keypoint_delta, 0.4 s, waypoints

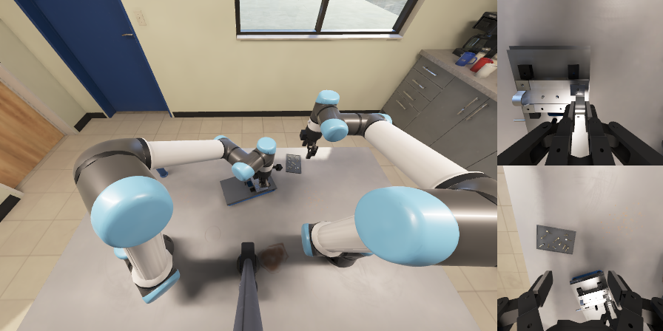R 290 618 561, 0 100 -1, 2 -1 -100, 79. L 69 746 446, 0 100 0, 34 0 -94, 13. Camera 1616, 0 80 60, 100 0 0

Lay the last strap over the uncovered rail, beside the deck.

R500500500 L503510499492500514501500489
